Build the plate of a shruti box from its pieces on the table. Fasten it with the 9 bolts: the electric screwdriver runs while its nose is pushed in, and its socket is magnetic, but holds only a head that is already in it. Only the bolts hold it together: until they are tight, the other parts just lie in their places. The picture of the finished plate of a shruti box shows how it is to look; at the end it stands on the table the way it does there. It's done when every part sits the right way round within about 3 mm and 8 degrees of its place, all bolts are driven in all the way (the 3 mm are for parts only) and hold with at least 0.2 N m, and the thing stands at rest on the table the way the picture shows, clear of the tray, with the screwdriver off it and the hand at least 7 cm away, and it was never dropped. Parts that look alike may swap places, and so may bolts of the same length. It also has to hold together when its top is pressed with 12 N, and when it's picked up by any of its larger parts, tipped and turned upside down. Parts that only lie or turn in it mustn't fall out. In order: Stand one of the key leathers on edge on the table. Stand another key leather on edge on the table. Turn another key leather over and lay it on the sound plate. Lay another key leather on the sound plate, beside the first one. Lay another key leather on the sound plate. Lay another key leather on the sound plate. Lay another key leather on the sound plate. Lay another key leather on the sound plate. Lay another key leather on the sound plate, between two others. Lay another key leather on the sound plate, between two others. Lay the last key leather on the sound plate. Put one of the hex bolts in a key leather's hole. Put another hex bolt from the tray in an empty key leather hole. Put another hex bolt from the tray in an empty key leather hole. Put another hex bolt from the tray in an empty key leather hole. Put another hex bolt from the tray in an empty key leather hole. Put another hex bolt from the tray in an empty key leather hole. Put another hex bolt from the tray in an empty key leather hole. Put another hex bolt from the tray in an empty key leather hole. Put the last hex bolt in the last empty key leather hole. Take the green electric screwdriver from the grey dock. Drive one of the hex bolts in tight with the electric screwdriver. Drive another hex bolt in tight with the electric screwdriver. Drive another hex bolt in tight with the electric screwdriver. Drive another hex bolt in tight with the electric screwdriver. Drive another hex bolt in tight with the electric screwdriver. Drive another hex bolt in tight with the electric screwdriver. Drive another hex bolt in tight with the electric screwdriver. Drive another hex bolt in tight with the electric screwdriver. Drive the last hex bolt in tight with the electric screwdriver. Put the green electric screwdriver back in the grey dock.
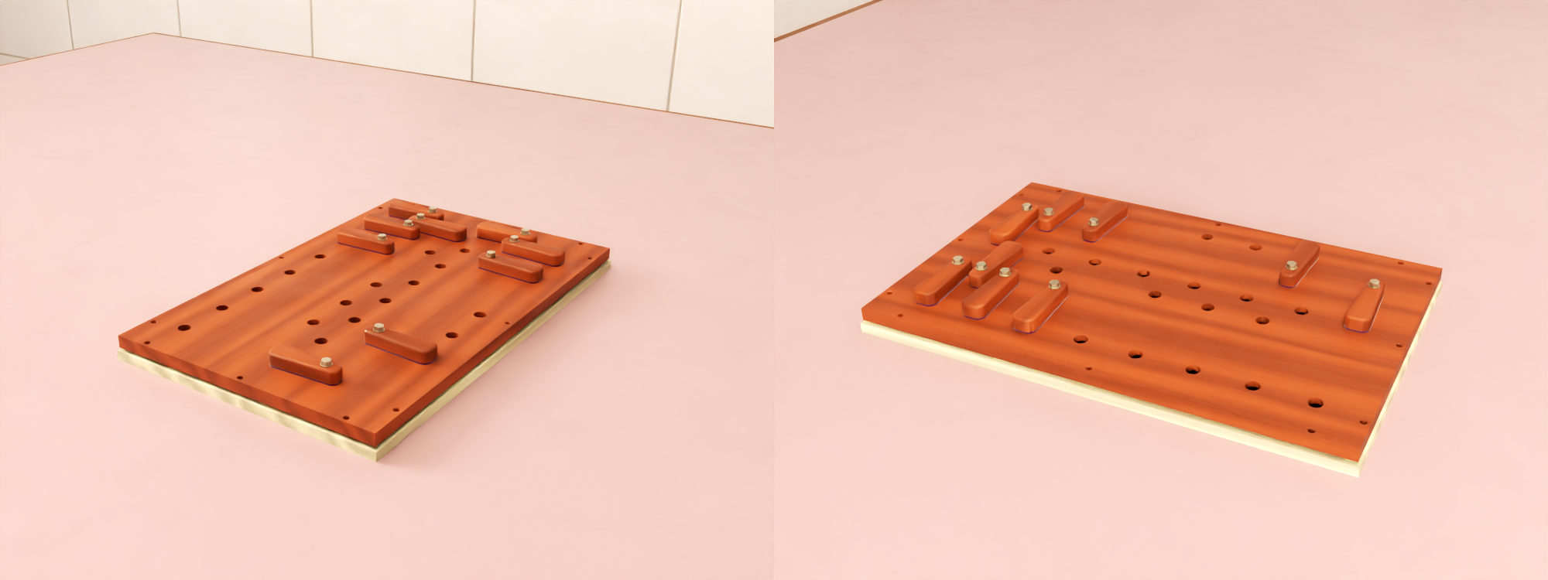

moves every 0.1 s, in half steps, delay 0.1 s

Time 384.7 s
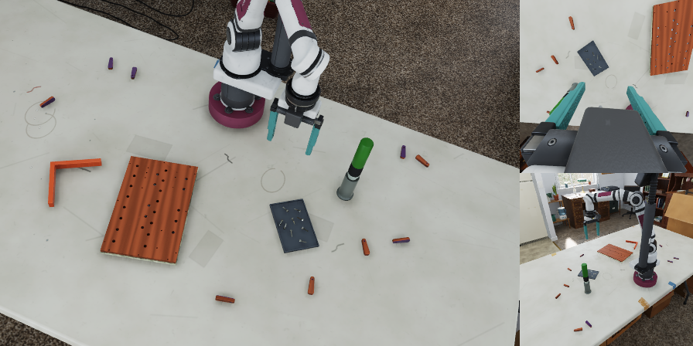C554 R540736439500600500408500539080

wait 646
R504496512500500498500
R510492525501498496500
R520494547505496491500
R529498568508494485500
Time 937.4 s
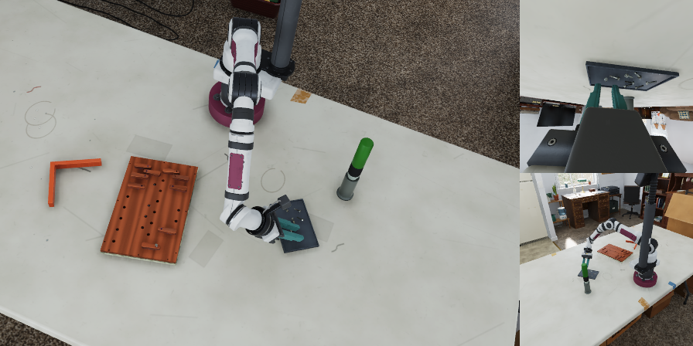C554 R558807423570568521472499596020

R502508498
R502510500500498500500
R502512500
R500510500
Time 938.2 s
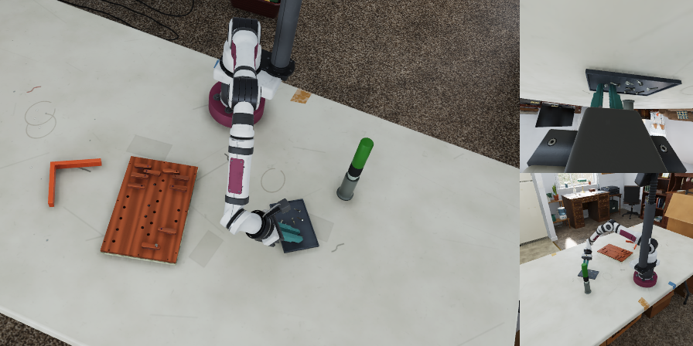C554 R558811423570568522471499596010

R500504500500500500490
hold
hold
hold
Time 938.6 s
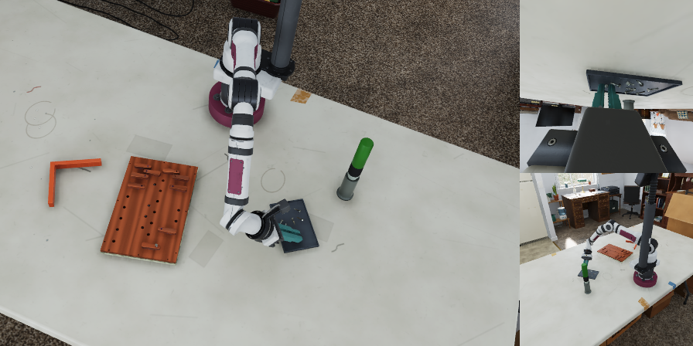C554 R558811423570568522471499596006

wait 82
R500500502
R498486500498500502500
R488472498492498503500
R461464496479490506500
R434466495465482510500
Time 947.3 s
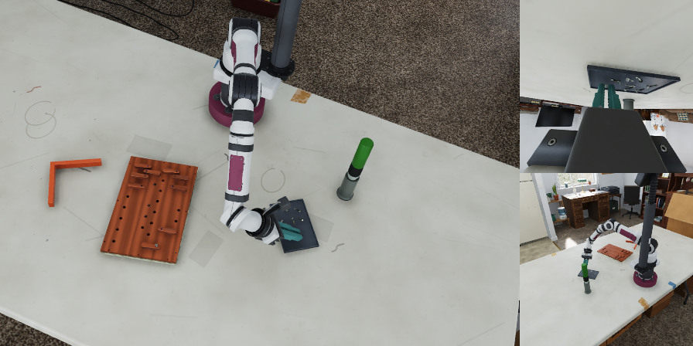C554 R557808423569569520471501596006

R412472492454476516500
R400478494448472519500
R394482495447470521500
R394486495447468525500
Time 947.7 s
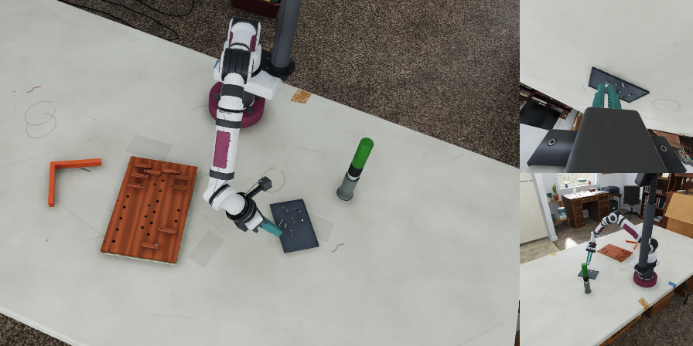C554 R540802421561579507456527586006

R392488497448468529500
R392490499450468530500
R391492500453466532500
R391492502455466534500
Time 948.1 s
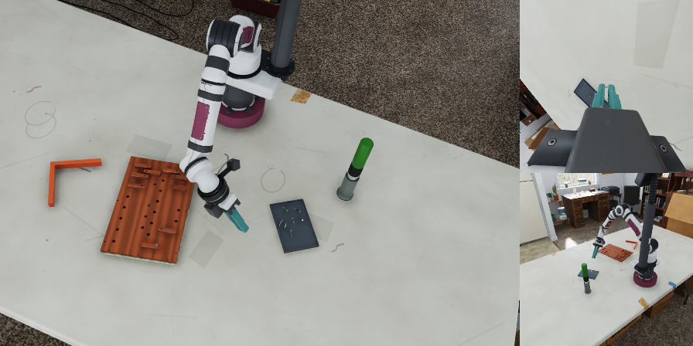C554 R517799420547587487433545559006

R393492503457468535500
R397494505459468537500
R406496505463470536500
R416496506469474533500
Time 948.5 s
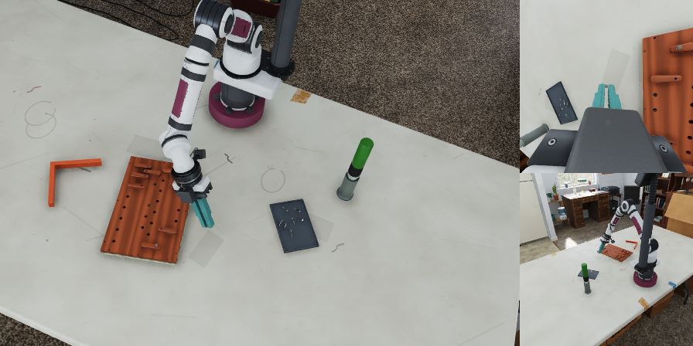C554 R495797420531589467412540526006

R426498506473478531500
R434502507476480528500
R440504506478482528500
R446506507482484525500
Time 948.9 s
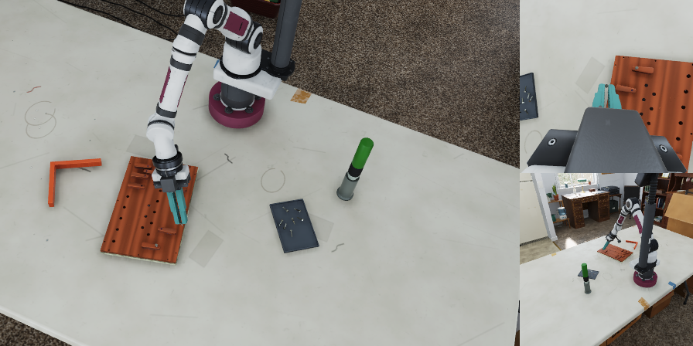C554 R481797420520587455403525505006

R453512508485488523500
R462518504489490518500
R476522502494494511500
R488520502497498505500
